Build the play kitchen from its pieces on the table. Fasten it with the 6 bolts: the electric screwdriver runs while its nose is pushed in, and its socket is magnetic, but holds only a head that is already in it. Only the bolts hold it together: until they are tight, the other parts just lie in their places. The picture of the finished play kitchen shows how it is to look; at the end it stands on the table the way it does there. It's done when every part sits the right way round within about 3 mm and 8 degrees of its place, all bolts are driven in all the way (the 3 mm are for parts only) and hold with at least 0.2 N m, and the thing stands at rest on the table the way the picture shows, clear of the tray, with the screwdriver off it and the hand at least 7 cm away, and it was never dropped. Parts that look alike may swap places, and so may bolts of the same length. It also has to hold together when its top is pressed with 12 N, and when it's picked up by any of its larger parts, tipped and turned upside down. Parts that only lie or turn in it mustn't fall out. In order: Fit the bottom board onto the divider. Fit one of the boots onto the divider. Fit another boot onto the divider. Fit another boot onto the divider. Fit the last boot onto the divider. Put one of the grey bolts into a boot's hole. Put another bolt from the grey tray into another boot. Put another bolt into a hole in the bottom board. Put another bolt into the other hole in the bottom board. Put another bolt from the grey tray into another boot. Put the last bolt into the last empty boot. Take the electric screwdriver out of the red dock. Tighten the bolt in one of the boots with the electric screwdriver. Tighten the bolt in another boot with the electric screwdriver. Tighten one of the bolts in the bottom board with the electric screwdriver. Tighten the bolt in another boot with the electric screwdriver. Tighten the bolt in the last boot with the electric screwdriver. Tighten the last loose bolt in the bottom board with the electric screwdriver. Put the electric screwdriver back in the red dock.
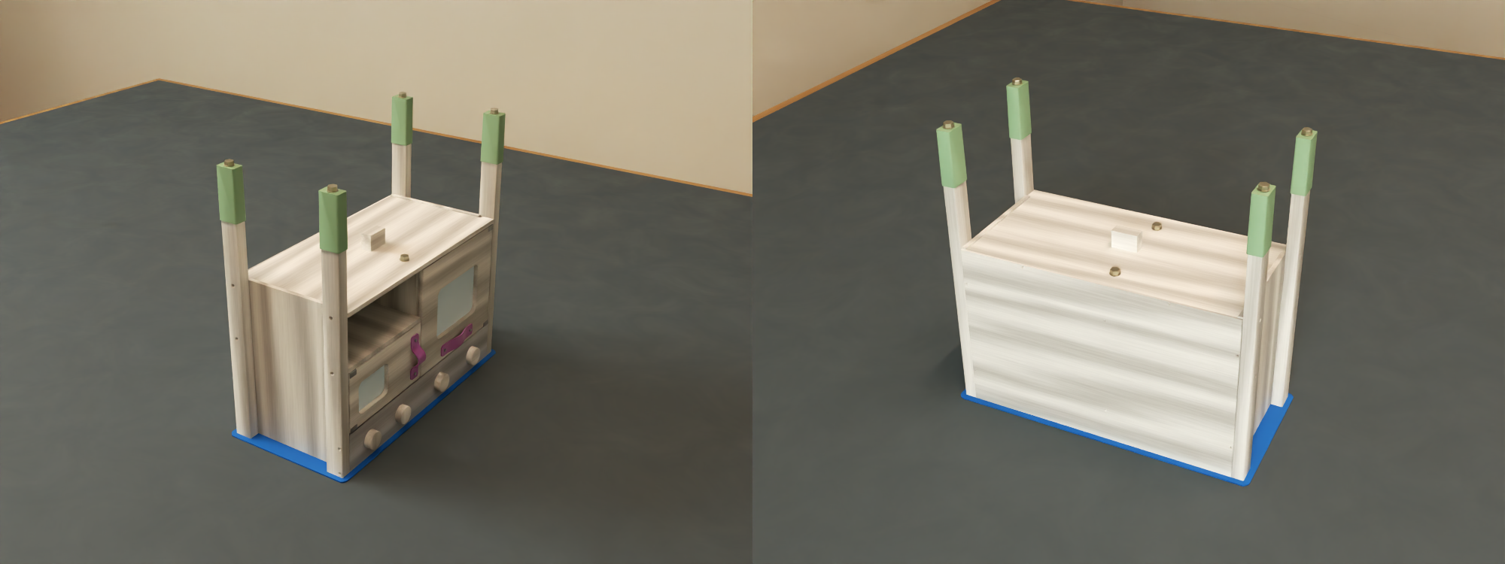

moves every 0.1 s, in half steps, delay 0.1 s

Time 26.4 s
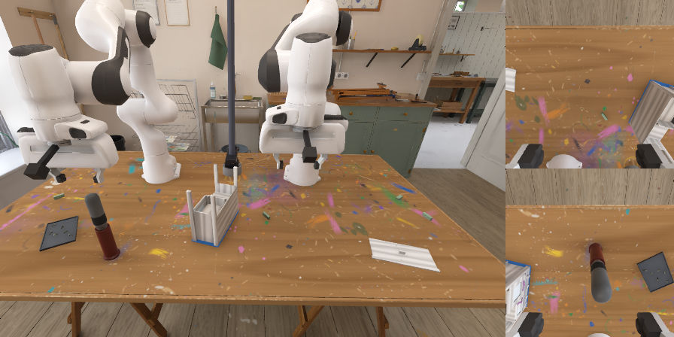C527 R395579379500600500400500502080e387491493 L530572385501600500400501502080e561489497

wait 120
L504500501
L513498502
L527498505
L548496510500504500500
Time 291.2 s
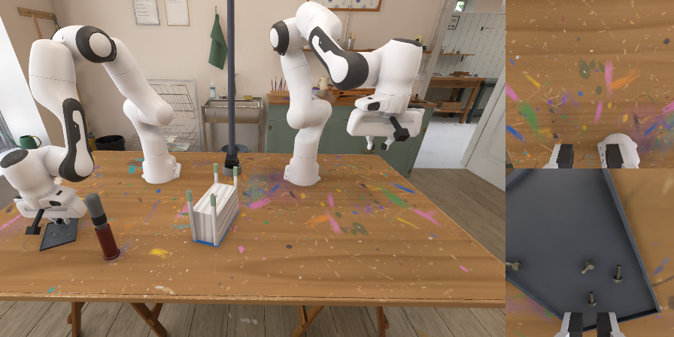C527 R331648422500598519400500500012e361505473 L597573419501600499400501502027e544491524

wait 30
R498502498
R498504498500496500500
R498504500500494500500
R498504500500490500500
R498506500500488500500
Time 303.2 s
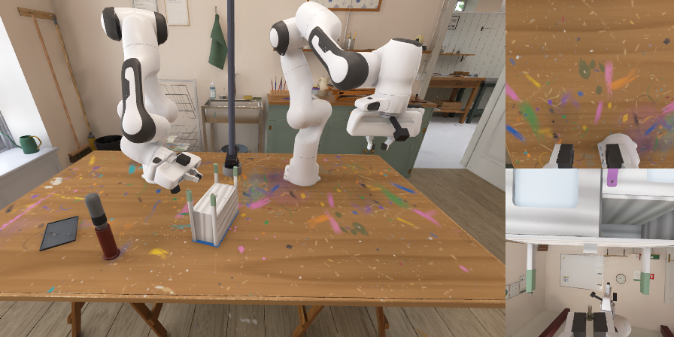C527 R457608430590534473528503596006e395489502 L597573419501600499400501502027e544491524

R524540498
R514530498502500500500
R506516497
hold
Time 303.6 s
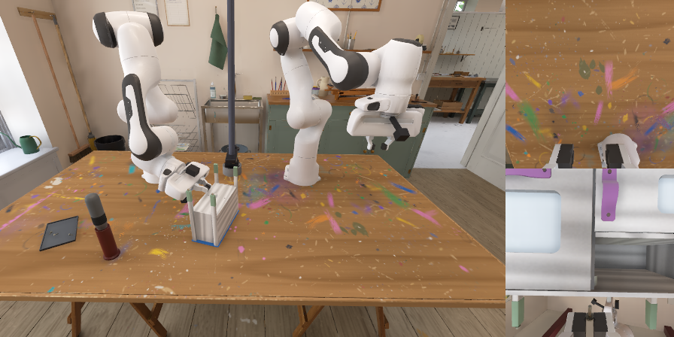C527 R463617429590533472529502596006e395493488 L597573419501600499400501502027e544491524

hold
hold
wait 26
R500504502500500502500
R498506502501500506500
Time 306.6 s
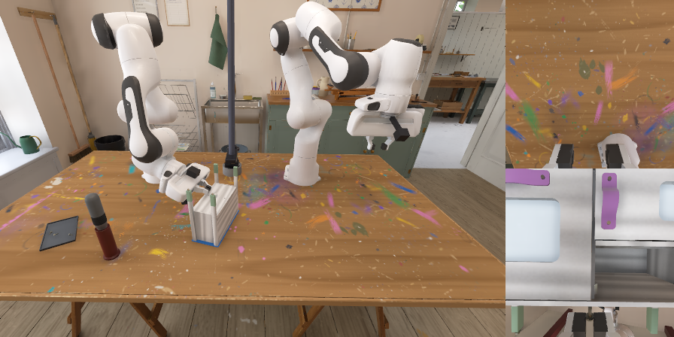C527 R463618429590533472529502596006e395494487 L597573419501600499400501502027e544491524

R498508502
R500508500
hold
R500502500
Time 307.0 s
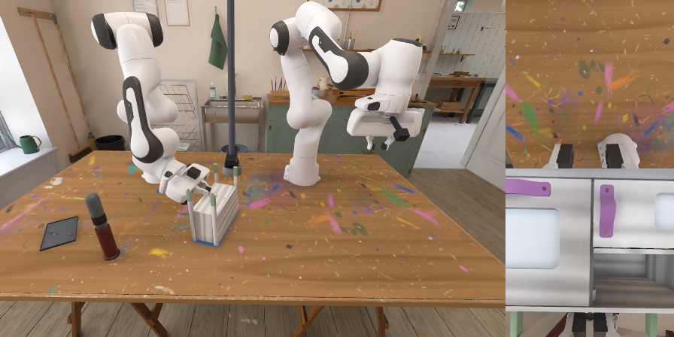C527 R463619429589536472529502596006e395494486 L597573419501600499400501502027e544491524

R500502500
hold
R500502500
R502502500
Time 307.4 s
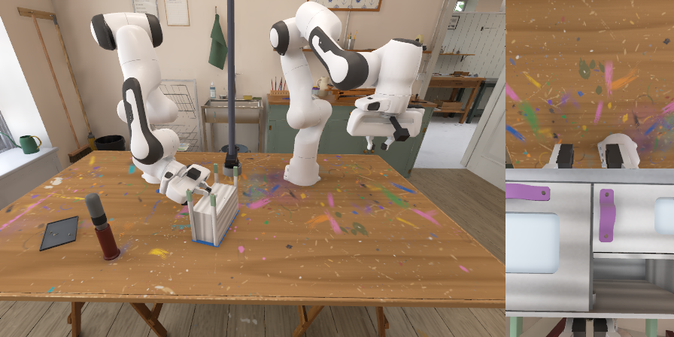C527 R463620429589536472529502596006e395494486 L597573419501600499400501502027e544491524

R502502500498500498500
R502500500497500494500
R502500500496500489500
R502500500495500483500
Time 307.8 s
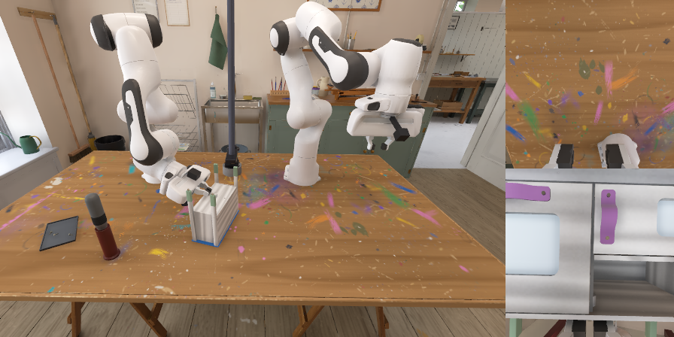C527 R463620429590534472529503596006e395495485 L597573419501600499400501502027e544491524

R502500500495500481500
R500500500494500479500
R500498500495500481500
R500500500495500483500
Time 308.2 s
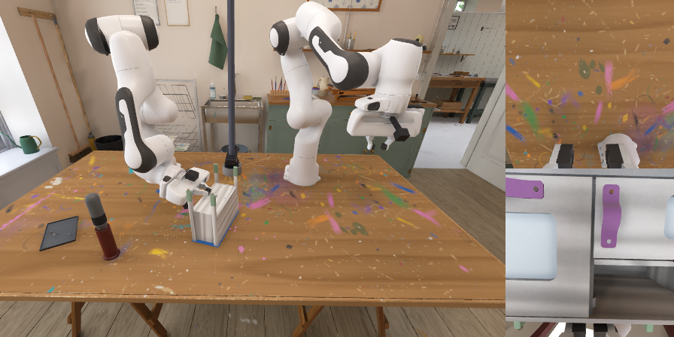C527 R462620429593521471529503596006e393497479 L597573419501600499400501502027e544491524

R500500500498500488500
R500502500499500494500
R500504500
R500506500
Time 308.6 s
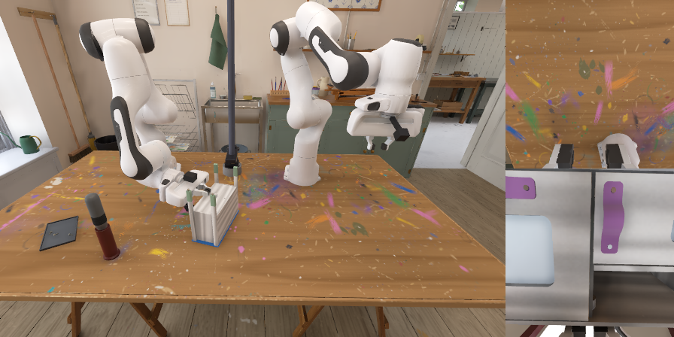C527 R462620429595512470530502595006e391500474 L597573419501600499400501502027e544491524

hold
R500504500
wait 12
R498502502500500500514
R498502502500500500506
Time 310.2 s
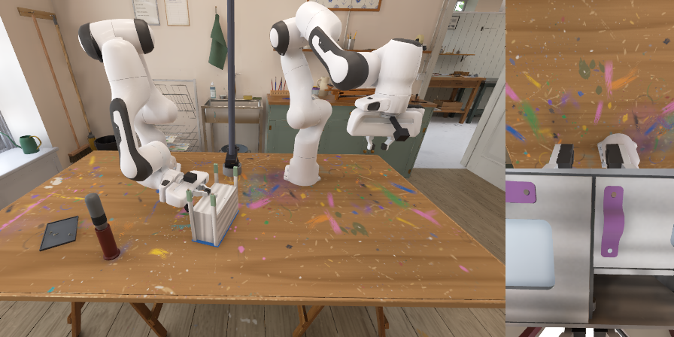C527 R462621429595512470530502595006e391500473 L597573419501600499400501502027e544491524

hold
hold
hold
hold
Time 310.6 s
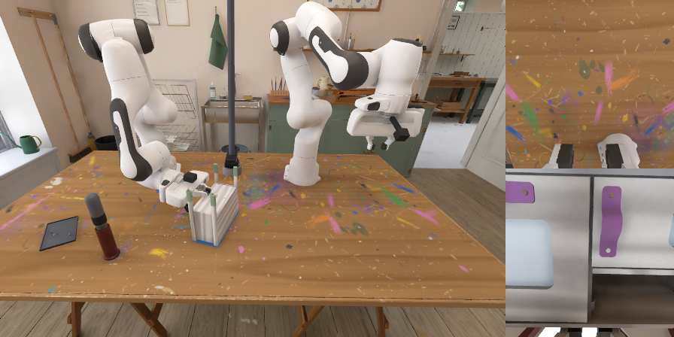C527 R462621430595511470530502595012e391500473 L597573419501600499400501502027e544491524

hold
hold
hold
hold
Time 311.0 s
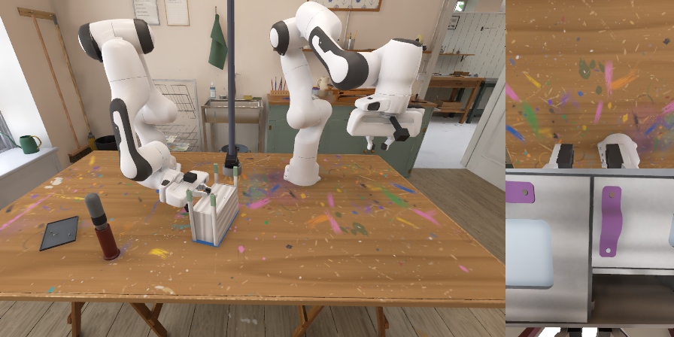C527 R462621430595511470530502595012e391500473 L597573419501600499400501502027e544491524

hold
hold
hold
hold
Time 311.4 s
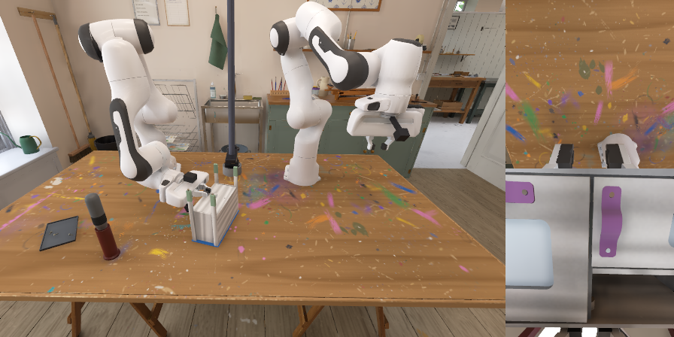C527 R462621430595511470530502595012e391500473 L597573419501600499400501502027e544491524

hold
hold
hold
hold
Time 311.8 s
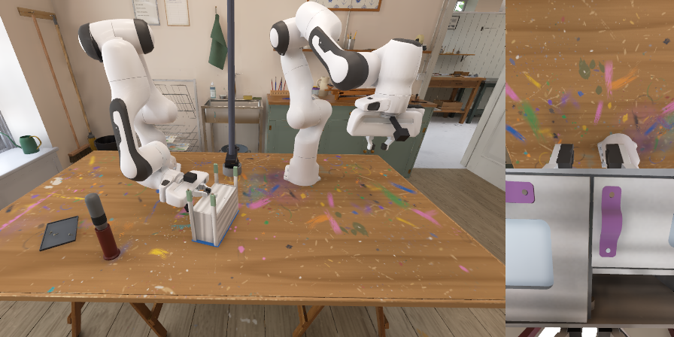C527 R462621430595511470530502595012e391500473 L597573419501600499400501502027e544491524

hold
hold
hold
hold
